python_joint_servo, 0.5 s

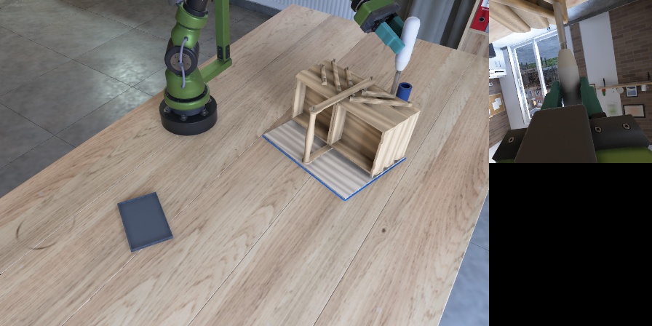R joints -36 17 5 97 -94 60 -94, 504 208 1071, 87 -25 -43, 28 96 0, 33. Camera 708 -728 1533, -41 59 -69, 82 57 1
arm.servo_j([-0.624, 0.291, 0.090, 1.702, -1.639, 1.053, -1.648])
arm.gripper.move(0.033)

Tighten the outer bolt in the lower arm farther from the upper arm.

arm.servo_j([-0.622, 0.295, 0.088, 1.708, -1.641, 1.047, -1.636])
arm.gripper.move(0.000)
